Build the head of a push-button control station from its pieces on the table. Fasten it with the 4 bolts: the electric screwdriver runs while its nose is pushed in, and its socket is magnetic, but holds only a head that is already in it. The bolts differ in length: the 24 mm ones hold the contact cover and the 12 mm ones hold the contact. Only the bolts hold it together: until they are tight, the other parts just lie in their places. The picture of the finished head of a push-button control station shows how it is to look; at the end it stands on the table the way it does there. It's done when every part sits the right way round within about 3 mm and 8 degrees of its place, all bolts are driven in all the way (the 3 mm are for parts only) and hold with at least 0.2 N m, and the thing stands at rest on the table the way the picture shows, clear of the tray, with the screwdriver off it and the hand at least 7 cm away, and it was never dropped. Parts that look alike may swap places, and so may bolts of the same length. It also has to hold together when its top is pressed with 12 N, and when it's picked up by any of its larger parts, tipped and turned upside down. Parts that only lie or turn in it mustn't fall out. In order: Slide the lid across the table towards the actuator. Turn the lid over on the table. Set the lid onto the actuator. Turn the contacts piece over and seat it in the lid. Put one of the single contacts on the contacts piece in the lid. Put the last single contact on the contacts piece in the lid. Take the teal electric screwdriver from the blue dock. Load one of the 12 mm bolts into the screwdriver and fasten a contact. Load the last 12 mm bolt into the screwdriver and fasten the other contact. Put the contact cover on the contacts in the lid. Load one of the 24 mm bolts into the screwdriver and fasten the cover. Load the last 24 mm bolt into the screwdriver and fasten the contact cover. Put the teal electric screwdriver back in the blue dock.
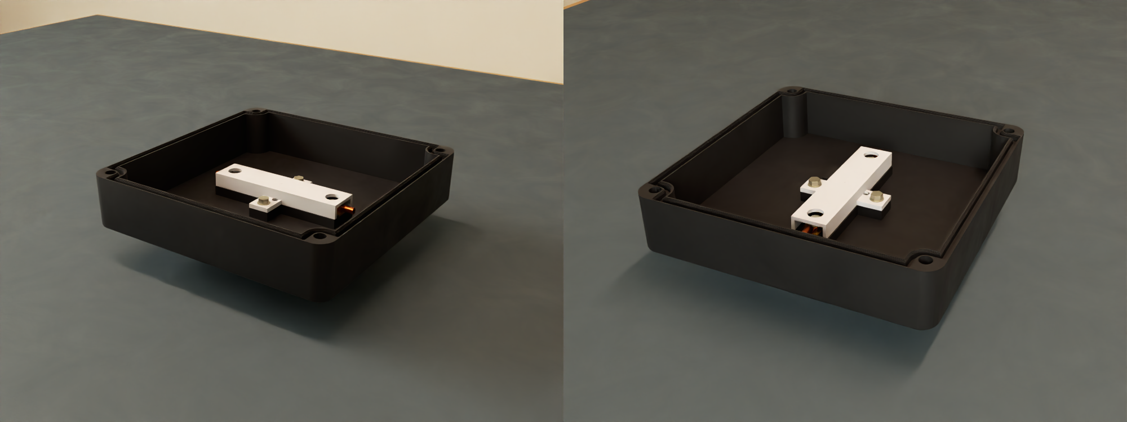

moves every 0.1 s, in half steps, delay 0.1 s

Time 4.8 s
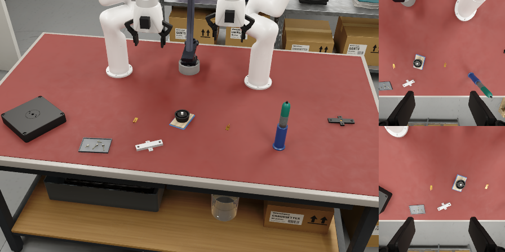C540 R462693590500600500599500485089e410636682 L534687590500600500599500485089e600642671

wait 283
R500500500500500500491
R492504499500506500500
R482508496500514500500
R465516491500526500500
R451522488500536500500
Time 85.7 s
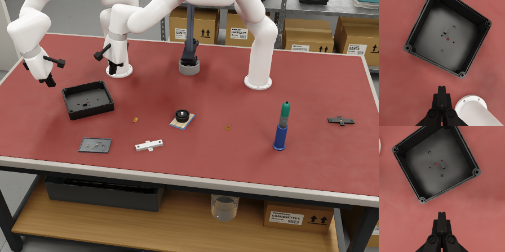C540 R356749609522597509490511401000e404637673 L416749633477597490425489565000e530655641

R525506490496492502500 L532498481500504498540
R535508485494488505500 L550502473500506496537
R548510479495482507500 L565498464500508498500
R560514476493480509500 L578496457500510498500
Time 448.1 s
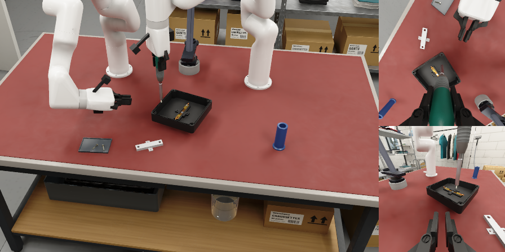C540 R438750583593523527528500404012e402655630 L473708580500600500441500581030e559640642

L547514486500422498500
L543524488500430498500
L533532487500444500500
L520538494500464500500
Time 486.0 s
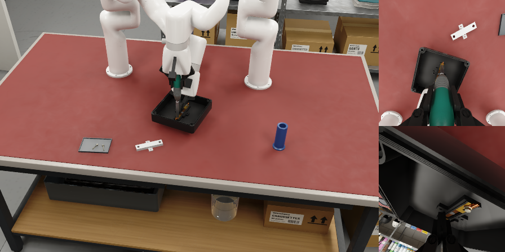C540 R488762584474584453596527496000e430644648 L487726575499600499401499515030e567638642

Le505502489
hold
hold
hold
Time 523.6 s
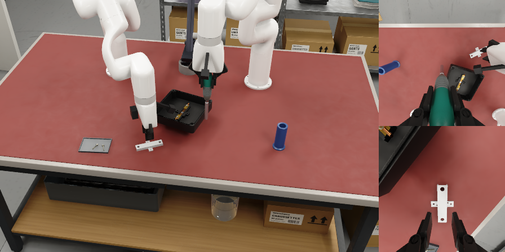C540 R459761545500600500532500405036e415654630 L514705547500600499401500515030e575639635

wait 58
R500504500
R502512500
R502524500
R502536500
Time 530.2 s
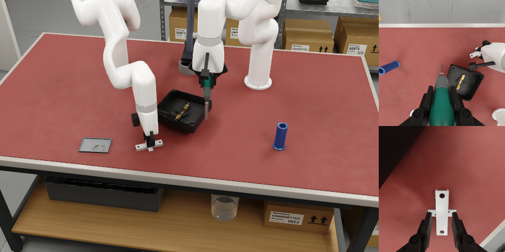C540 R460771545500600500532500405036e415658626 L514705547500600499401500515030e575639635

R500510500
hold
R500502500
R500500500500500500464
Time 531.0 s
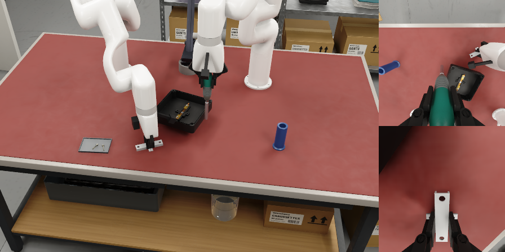C540 R460773545500600500532500405023e415659625 L514705547500600499401500515030e575639635

hold
hold
hold
hold
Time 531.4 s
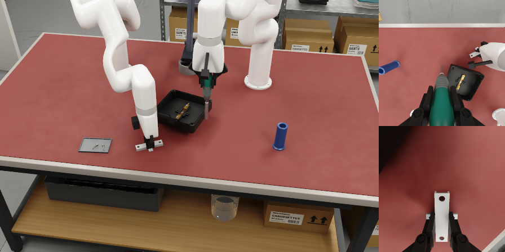C540 R460773545500600500532500405022e415659625 L514705547500600499401500515030e575639635

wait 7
R500494500
R500486500
R502472500
R504462504500498500500
R507450511500494500500
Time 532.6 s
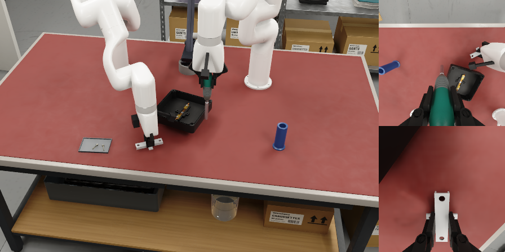C540 R460770545500600500532500405022e415657626 L514705547500600499401500515030e575639635

R514442519500488502500
R525438530500482502500
R534444541502478500500
R539448549502472500500
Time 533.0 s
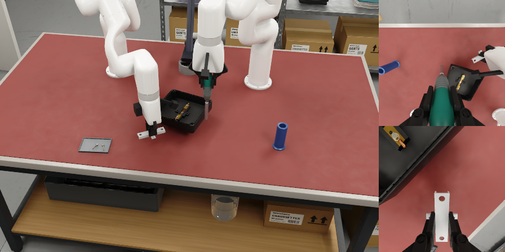C540 R463758549500600499540499408022e415652633 L514705547500600499401500515030e575639635

R545450556500466500500
R554458567500462502500
R555468571500462502500
R555478571500460500500
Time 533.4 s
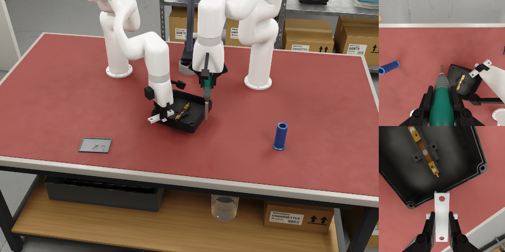C540 R473748561500600499561499421022e417645642 L514705547500600499401500515030e575639635

R555488569500460500500
R548500564502464502500
R546506558502468502500
R539512551500472500500
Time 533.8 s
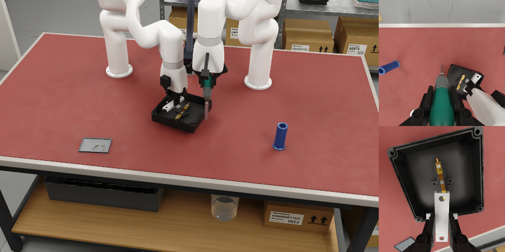C540 R484745576499600499581500441022e420642650 L514705547500600499401500515030e575639635

R530514537500478500500
R518514522500486500500
R511512513
R504506504500498498500
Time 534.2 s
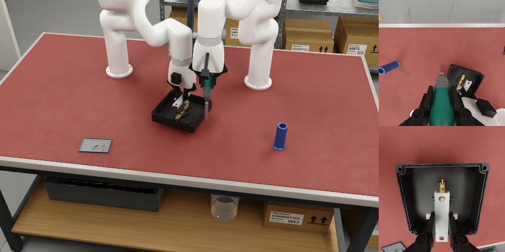C540 R491748585499600499590501456022e421642651 L514705547500600499401500515030e575639635

hold
R498498498500500500500
R500498500
hold
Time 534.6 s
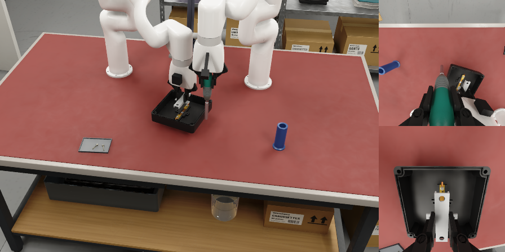C540 R491749585499600499590500456022e421642651 L514705547500600499401500515030e575639635

hold
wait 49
R500502500
R500508500
R500516500
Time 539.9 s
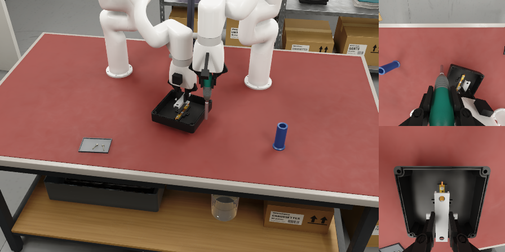C540 R492749585499600499590500456022e421642651 L514705547500600499401500515030e575639635

R498526502
R498534502500500498500
R498540500
R500540498500500498500
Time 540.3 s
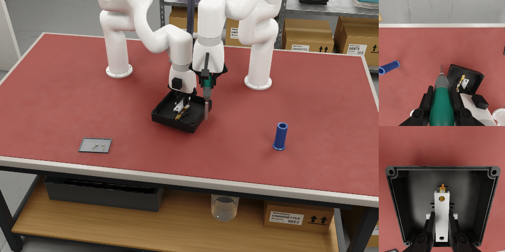C540 R491755585500600499590500456022e421643648 L514705547500600499401500515030e575639635

R500532500
R500522500
R500512500
R500508500
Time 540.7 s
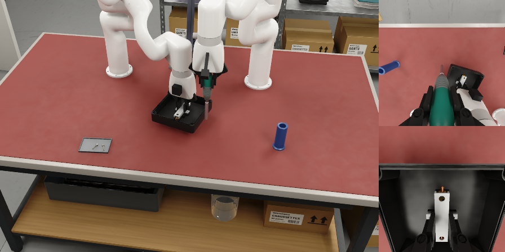C540 R491761585500600499590499456022e421645643 L514705547500600499401500515030e575639635

R500506500
R502504498
R500504498
hold
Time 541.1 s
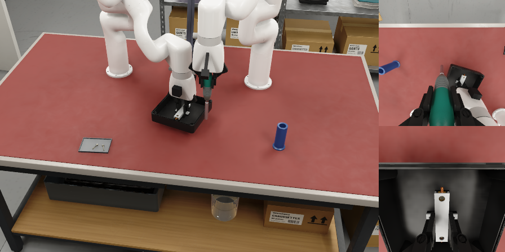C540 R491762585500600499590499456022e422646642 L514705547500600499401500515030e575639635

R500502500
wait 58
R500500500500500500514
R500500500500500500510
hold
hold
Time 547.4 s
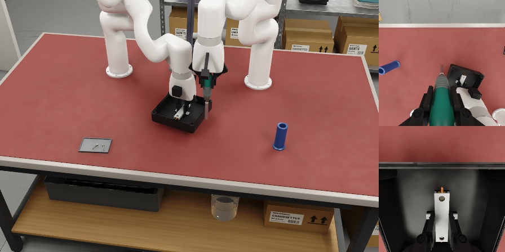C540 R491762585500600499590499456025e422646642 L514705547500600499401500515030e575639635

R500498500
R500488500
R500472500
R500456500
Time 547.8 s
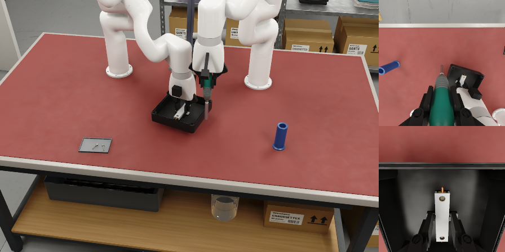C540 R491761585500600499590499456032e421646643 L514705547500600499401500515030e575639635

R500450500
R500456500
R500468500
R500484498
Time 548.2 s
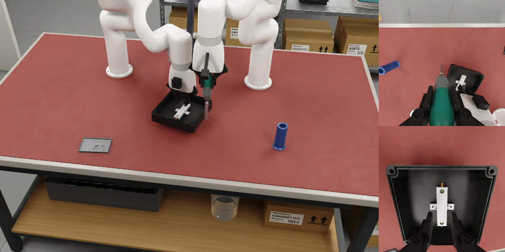C540 R491752585501600499590499456032e421642649 L514705547500600499401500515030e575639635

R500496500
R500500502502500500500
hold
hold
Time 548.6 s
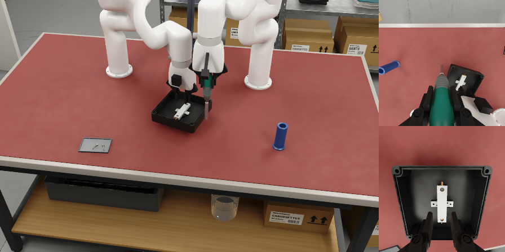C540 R491750585500600499590499456032e421642650 L514705547500600499401500515030e575639635

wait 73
R500500500500500500477
R494502497
R487502493
R473504486498502502500 Le506500497
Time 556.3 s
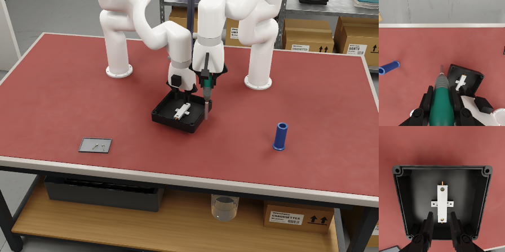C540 R491750585500600500590499456026e421642650 L514705547500600499401500515030e575639635

R462504479496502502500
R445506469496504502500
R430508460496504502500
R418510457496504502500
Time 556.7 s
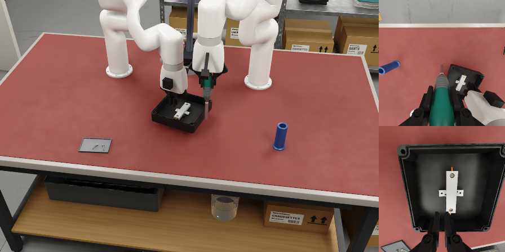C540 R481751579499600497589500455009e419641651 L514705547500600499401500515030e575639635

R414510456494504503500
R414510456494504505500
R420512461494504505500
R418512455494504503500
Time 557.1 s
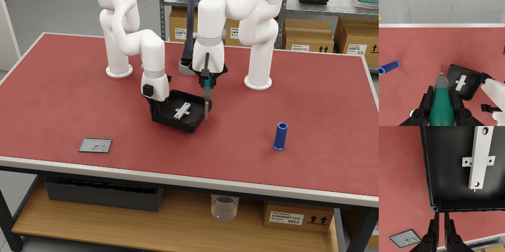C540 R463753570496600494588500452009e416641652 L514705547500600499401500515030e575639635

R416512456494504503500
R409512454494506505500
R413510454494506505500
R416512456494504503500
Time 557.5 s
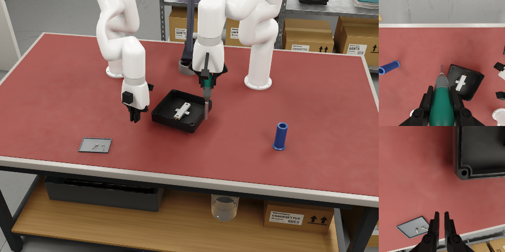C540 R444756560493599490586501449009e413642650 L514705547500600499401500515030e575639635

R412512456494504503500
R420512457494504503500
R420510457494504505500
R416512458494504505500
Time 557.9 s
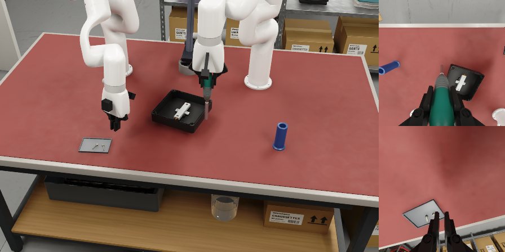C540 R428758552491599487585500447009e408644646 L514705547500600499401500515030e575639635

R420514461494504503500
R439516470496502502500
R455514474496502502500
R470512485496502500500
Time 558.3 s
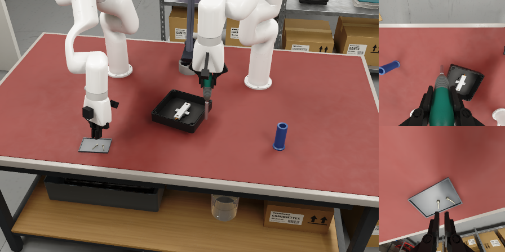C540 R411762543489598484583501444009e403647641 L514705547500600499401500515030e575639635

R483510494498502500500
R494506497
hold
hold
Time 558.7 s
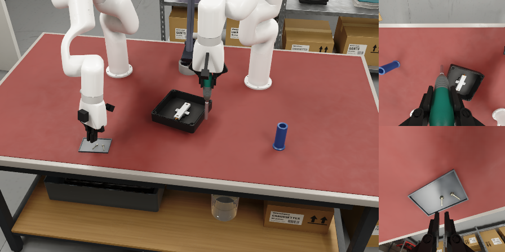C540 R408763541488598483583500444009e401649639 L514705547500600499401500515030e575639635

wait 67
R500500500500500500505
R500506500
R500516500
R500528500
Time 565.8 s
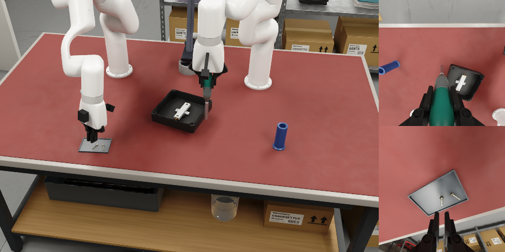C540 R408764541488598483583500444013e401649639 L514705547500600499401500515030e575639635

R500534500500500500497
R500532500
R498528502
R500518500498500500507
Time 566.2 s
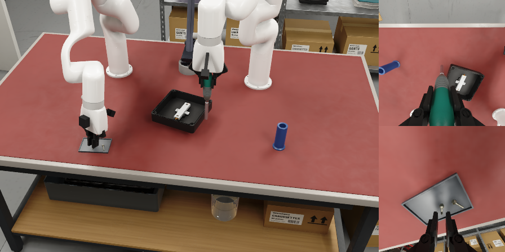C540 R408771542488598483582500443014e400651635 L514705547500600499401500515030e575639635

R500512500
R500506498
hold
R500504500500500500495
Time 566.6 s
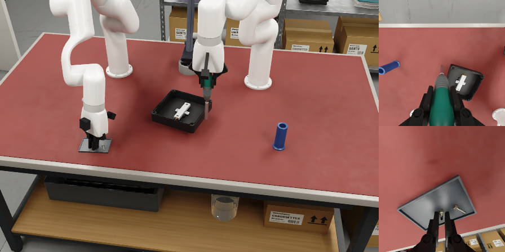C540 R408773541488598482582500443011e400652634 L514705547500600499401500515030e575639635

R500504500500500500495
R500504500500500500495
R498504502500500500491
R498498502
hold
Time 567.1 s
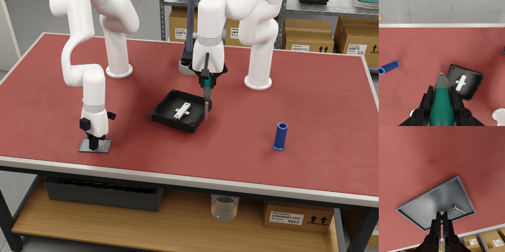C540 R408773541488598482582500443003e400652634 L514705547500600499401500515030e575639635

R500504500
hold
hold
hold
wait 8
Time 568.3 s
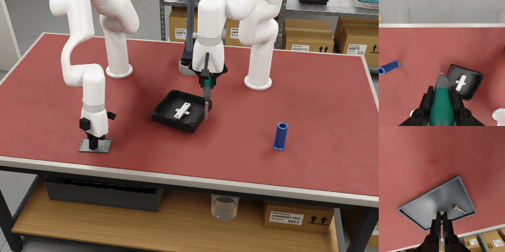C540 R408773541488598482582500443003e400652634 L514705547500600499401500515030e575639635

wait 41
R500502500 L500498502500502500500
R500498500 L499496508500506500500
R502490502500500498500 L494494519500512500500
R505478506502502496500 L487488535500522500500
R509468511505506489500 L481482550500532500500
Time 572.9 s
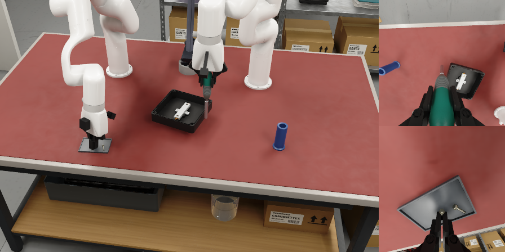C540 R408772542489598483582499443003e400652635 L513705549500600499402500520030e574638637

R521462526510510477500 L474476563500542500500
R530460539517516462500 L468476571500550500500
R543464550521522450500 L459474576500560500500
R552472563529524443500 L451474577500566500500
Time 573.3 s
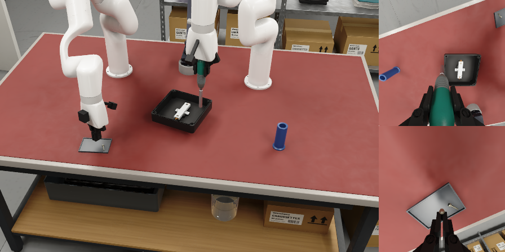C540 R412765547503599489577491437003e398648641 L508701562499600499412500548030e565637653

R559476571534526437500 L444476571500566498500
R561474573538526434500 L440478564500564500500
R563474574544524434500 L435480556502566500500
R565472572546522433500e436528502 L428482547502568500500e509496469
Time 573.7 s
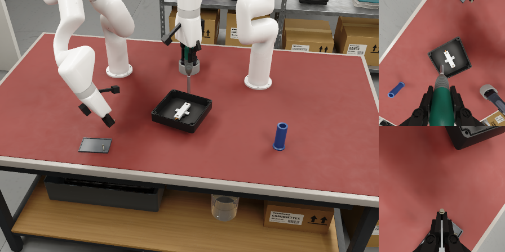C540 R424759562545589507556478420003e390648647 L496696578499600499446501584030e563638661

R561472571548520437500 L421490537500570498500
R559474569547516441500 L415492532500570500500
R560474561542512450500 L414490522500566502500
R555480553536510458500 L409490512500564502500
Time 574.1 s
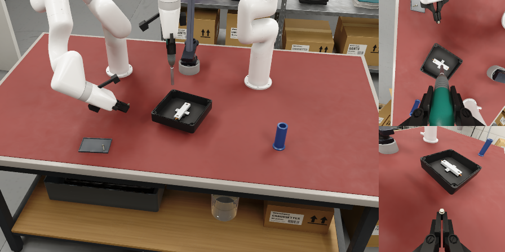C540 R437753577580556522535488407003e379653647 L480693587500600499495501600030e567637647

R546486538525506472500 L406500507500560502500
R532494525515502485500 L414514502500556500500
R519498512505500493500 L429520496500544500500
R513500505 L447524497500532500500
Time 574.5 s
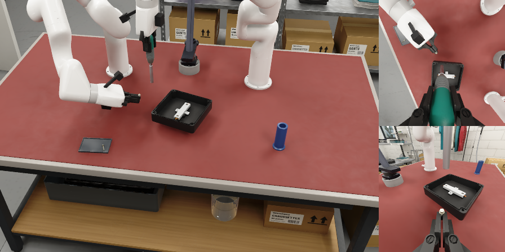C540 R447750585591533527528500404003e373658646 L460693588499600500540500592030e560647620

L466526497498522500500
L480524498498514500500
L490518499
L498512498
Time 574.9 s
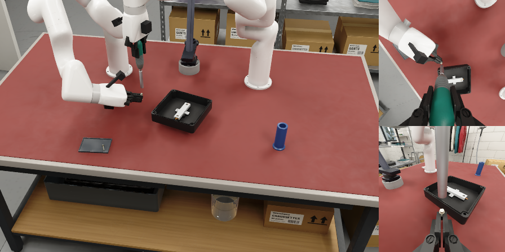C540 R448750586591532527528500404003e373658646 L452699587499600500556500583030e553652615

L500504500500500502500
hold
hold
hold
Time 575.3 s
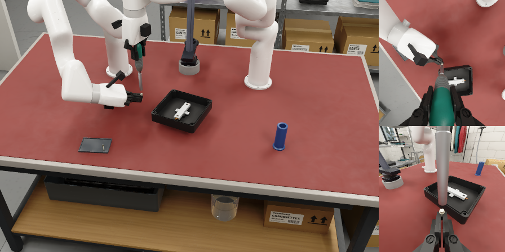C540 R448750586591532527528500404003e373658646 L451701587499600500556501583030e553652614

hold
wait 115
L500502500
L500506500
L500512500
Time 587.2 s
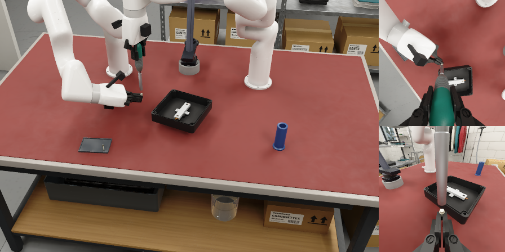C540 R448750586591532527528500404003e373658646 L452701587499600500557501582030e553652614

L500518500
L500516500
L500512500
L498506500
